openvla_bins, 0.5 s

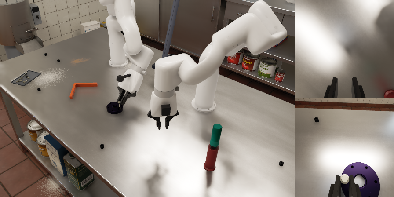R -126 3 1348, -46 89 -3, -77 -38 51, 13. L 61 98 1108, 0 81 59, 99 -7 10, 24. Camera 861, 0 -81 -59

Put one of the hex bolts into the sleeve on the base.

128 131 129 128 128 128 0 128 128 128 128 128 128 67
